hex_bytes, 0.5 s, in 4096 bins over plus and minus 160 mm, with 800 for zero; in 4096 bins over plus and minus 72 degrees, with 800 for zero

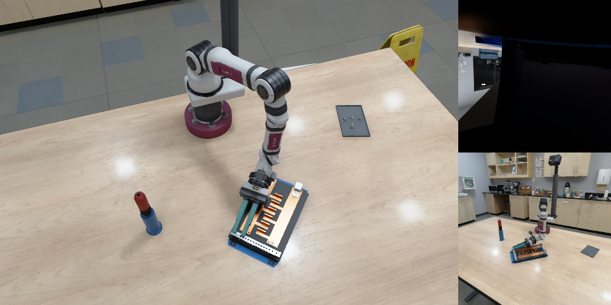R 11 930 399, -39 22 -89, 92 0 -40, 15. Camera 972, -2 81 59, 100 2 0

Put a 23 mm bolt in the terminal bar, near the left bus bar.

7BC7C474184E8047E9CF4
